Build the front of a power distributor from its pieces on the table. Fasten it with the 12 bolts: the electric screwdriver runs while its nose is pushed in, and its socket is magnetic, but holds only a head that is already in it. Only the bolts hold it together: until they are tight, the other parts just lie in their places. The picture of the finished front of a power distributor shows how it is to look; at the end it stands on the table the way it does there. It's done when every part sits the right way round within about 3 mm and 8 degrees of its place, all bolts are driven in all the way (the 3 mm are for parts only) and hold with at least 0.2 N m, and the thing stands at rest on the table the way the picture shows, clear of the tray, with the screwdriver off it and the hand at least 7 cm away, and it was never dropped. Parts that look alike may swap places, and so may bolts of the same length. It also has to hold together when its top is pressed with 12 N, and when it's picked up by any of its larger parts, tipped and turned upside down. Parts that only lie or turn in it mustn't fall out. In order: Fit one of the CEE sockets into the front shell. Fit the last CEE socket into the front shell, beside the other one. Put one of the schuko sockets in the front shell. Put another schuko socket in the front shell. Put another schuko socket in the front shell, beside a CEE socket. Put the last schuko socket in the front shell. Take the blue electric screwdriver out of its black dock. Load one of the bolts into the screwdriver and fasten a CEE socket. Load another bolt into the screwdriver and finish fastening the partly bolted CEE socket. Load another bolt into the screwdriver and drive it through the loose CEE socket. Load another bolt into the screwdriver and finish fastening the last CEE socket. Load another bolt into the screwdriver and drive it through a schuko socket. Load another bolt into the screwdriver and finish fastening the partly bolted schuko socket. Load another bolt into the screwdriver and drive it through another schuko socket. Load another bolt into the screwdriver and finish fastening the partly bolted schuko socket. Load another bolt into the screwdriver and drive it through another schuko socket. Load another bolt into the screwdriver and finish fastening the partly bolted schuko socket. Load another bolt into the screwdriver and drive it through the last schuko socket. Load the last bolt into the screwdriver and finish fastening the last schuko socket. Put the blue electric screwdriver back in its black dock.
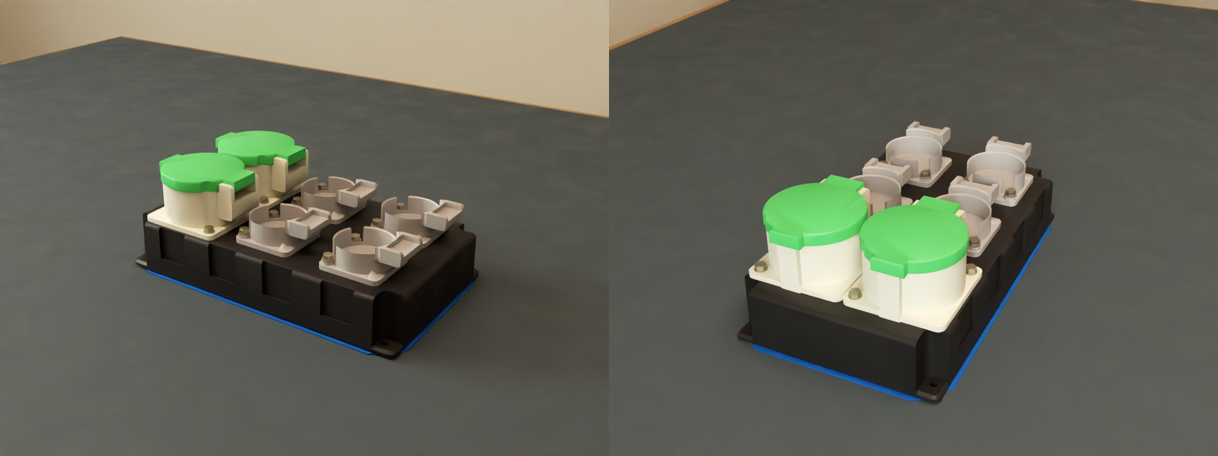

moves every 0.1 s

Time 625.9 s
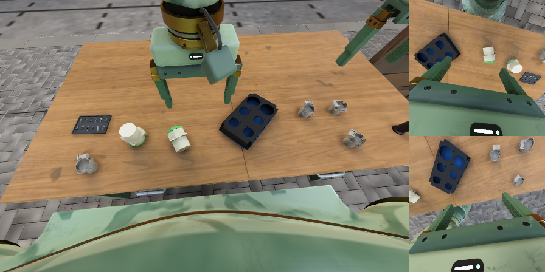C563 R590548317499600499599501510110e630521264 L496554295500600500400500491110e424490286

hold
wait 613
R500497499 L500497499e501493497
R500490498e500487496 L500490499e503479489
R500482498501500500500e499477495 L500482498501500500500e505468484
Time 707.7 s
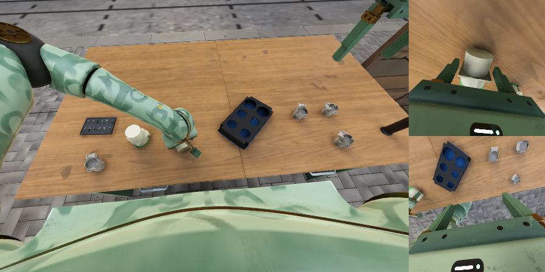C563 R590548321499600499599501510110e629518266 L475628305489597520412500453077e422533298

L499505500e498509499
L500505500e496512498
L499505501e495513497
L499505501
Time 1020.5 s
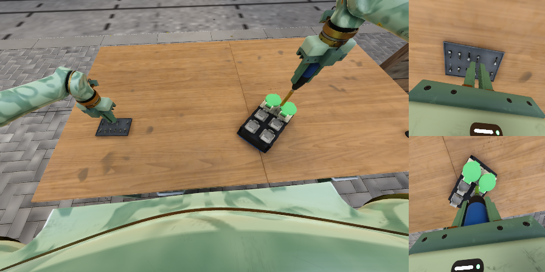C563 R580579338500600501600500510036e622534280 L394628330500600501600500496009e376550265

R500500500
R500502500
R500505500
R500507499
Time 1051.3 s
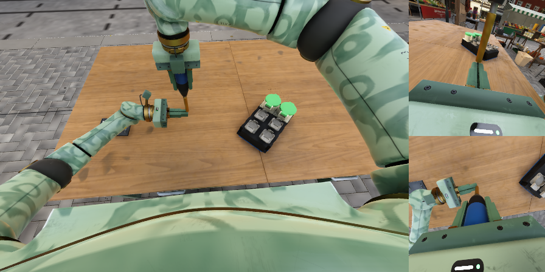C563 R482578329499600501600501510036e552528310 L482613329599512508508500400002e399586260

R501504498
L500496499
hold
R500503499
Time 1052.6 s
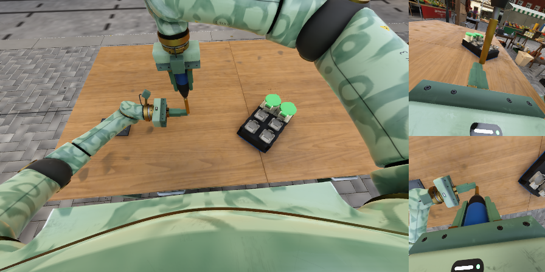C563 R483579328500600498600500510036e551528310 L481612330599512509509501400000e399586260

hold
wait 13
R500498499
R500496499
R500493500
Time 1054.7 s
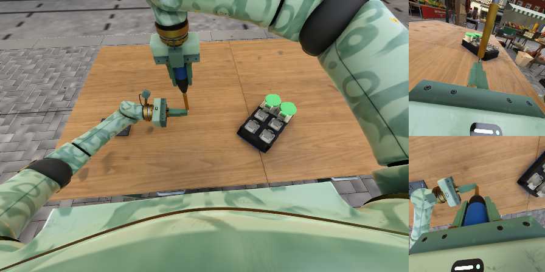C563 R482574330500600501600500510036e551526310 L481612330599512509509501400000e399586260

R498493502
R499496501501500501500
hold
hold
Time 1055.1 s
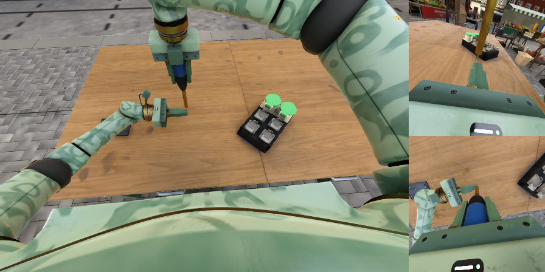C563 R482573330499600502600501510036e551525310 L481612330599512509509501400000e399586260

hold
hold
hold
hold
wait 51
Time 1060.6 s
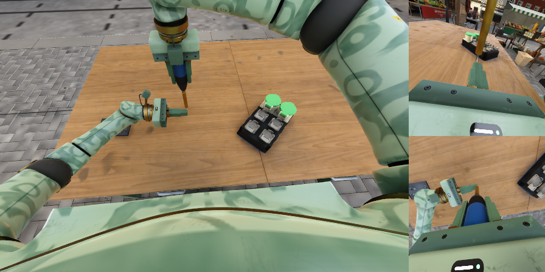C563 R482573330499600502600501510036e551525310 L481612330599512509509501400000e399586260

hold
hold
hold
hold
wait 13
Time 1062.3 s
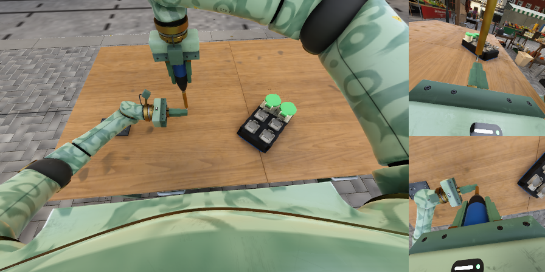C563 R482573330499600502600501510036e551525310 L481612330599512509509501400000e399586260

hold
hold
hold
hold
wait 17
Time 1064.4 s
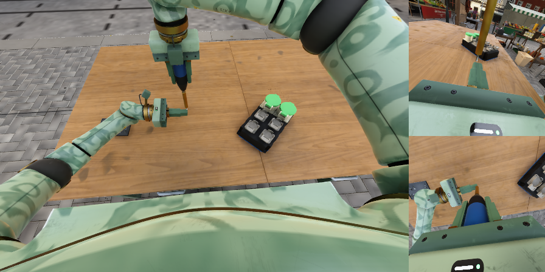C563 R482573330499600502600501510036e551525310 L481612330599512509509501400000e399586260

hold
hold
hold
hold
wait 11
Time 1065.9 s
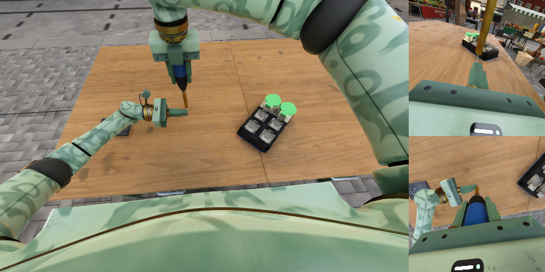C563 R482573330499600502600501510036e551525310 L481612330599512509509501400000e399586260

hold
hold
hold
hold
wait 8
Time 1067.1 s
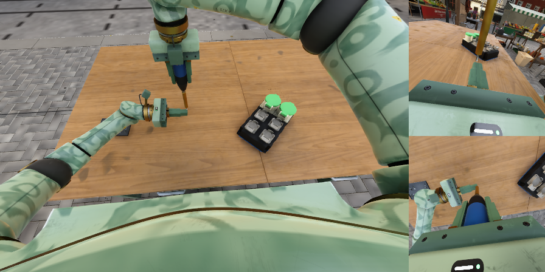C563 R482573330499600502600501510036e551525310 L481612330599512509509501400000e399586260

hold
hold
hold
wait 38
L500499499500500500514
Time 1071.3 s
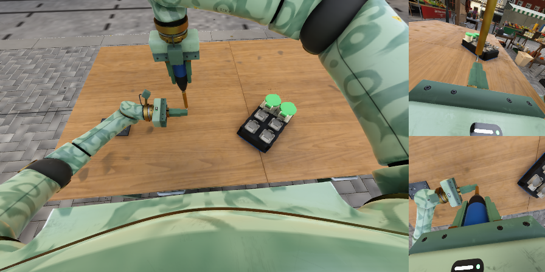C563 R482573330499600502600501510036e551525310 L481612330599512509509501400000e399586260

L500499499500500500510
hold
hold
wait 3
R501495499 L498500500
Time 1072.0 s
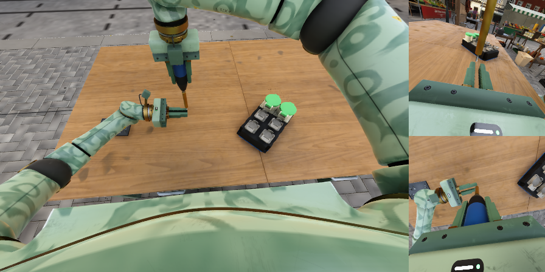C563 R482573330499600502600501510036e551525310 L481612330599512509509501400010e399586260

R504490500 L495499499
R512486501 L488499499499500501500
R521485500 L480500497497499503500
R534490501 L471500498494498506500
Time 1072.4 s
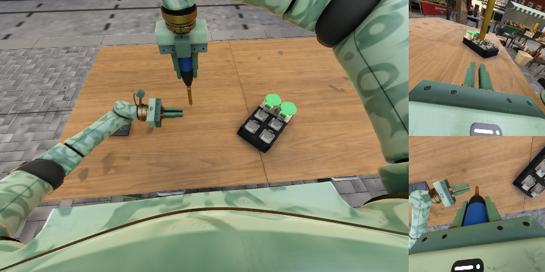C563 R488568331498600502599502510036e556522310 L475613329598515509510498401010e396585259

R545497502 L465501499489497509500
R552501503e547506497 L460504500485495512500
R554504502 L459508500482494515500
R554504502499500499500 L458509501481492517500
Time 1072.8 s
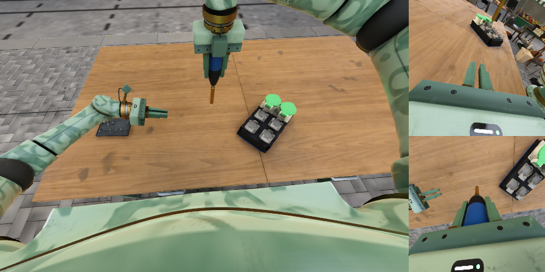C563 R507569332498600502599502510036e575524309 L460614329594532511518481403010e385576257

R552503503 L458508500481490517500
R551503503 L458507500482489517500
R551503503e541510484 L458507500482488517500
R551503503 L458506500483487518500
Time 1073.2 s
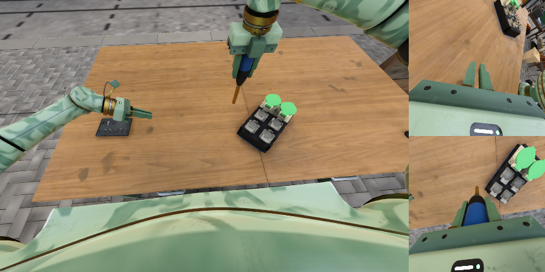C563 R531571334498600501599502510036e593526303 L440618329579560513543462418010e377565255

R551503503 L457506501484486518500
R550502503 L456505502484485518500
R549503503 L456506501484485517500
R548505503499500500500 L456506501485484517500
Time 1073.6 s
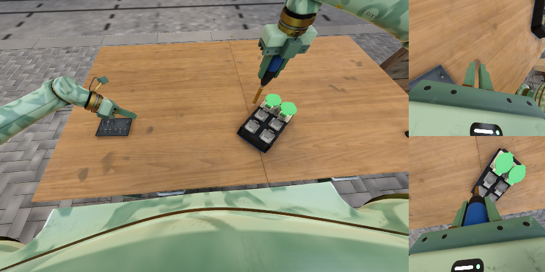C563 R549572335498600501599502510036e608529294 L423619329561578513566459436010e373557255

R548506504 L457506500486484518500
R549505504 L457506500487483519500
R550503505 L458505501488483518500
R552502505 L458504502489482518500
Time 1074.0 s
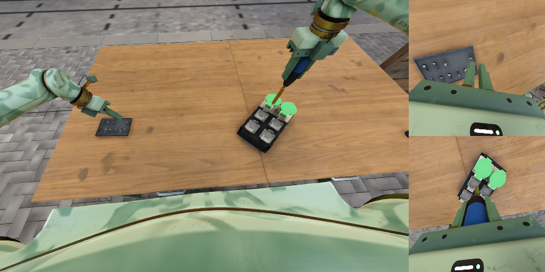C563 R572575337498600500599502510036e618532284 L403622329533594508590471466010e372552257

R553501504 L457504501490482519500
R552502503 L459506501492482518500
R549503503 L464508501494483517500
R542507503 L471511501495486514500
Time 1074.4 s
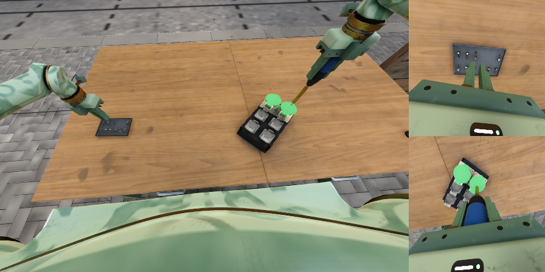C563 R593576339498600501599502510036e625533276 L387624330508600502599492493010e373549260

R533513503 L480513500497491510500
R522515501 L488513500498495506500
R510512499 L495509500
R503506498 L499505500500499501500
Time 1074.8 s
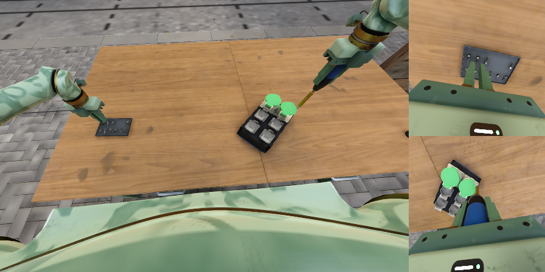C563 R601583340498600501600502510036e627535272 L382629330501600500600499500010e375551263

R500501499
hold
hold
hold
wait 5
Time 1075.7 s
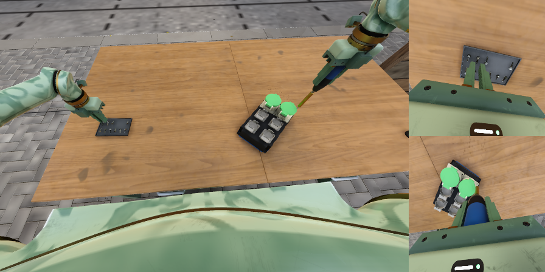C563 R601583340498600501599502510036e627535272 L383629330500600500600500501010e376551263

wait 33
R500499499
R500501500
R501503500
R500506500
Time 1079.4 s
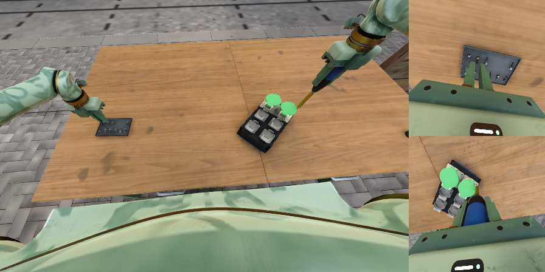C563 R602584340498600501599502510036e627536272 L383629330500600500600500501010e376551263

R500508499
R499509499
R499510499
R500508499
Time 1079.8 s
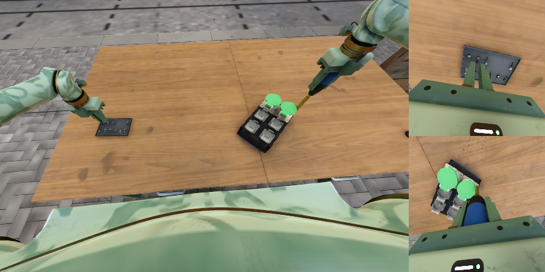C563 R601589340498600501599502510036e627537272 L383629330500600500600500501010e376551263

R500504499
R500503499
R500504499
R500503499
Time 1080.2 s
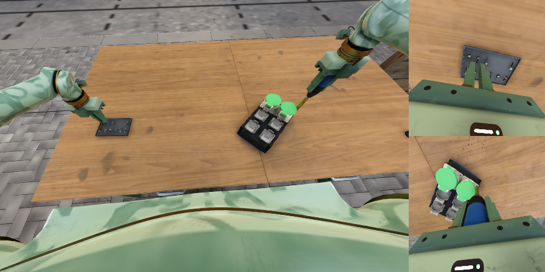C563 R601591340498600501599502510036e627538272 L383629330500600500600500501010e376551263

R500502500
R500503500
hold
hold
